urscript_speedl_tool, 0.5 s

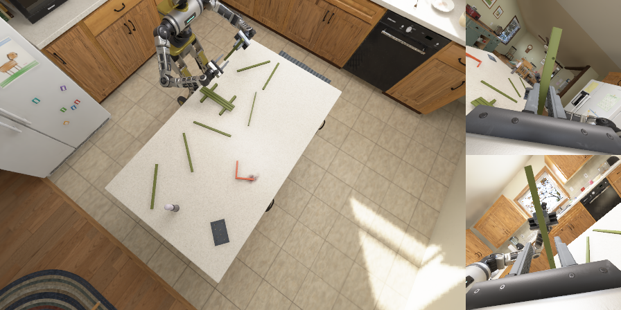R -19 1083 1033, 65 -15 74, 70 50 -51, 44. L 60 1033 1090, -47 -20 -86, -71 -49 51, 17. Base. Camera 1364, 3 95 30, 100 -4 0

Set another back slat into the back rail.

speedl(in_tool([-0.005, -0.002, 0.043, 0.00, 0.00, 0.00]), a=5) # right
rq_move(154) # right
speedl(in_tool([0.009, 0.003, 0.003, -0.02, 0.05, -0.03]), a=5) # left
rq_move(255) # left
set_base([0.000, 0.000, 0.000])
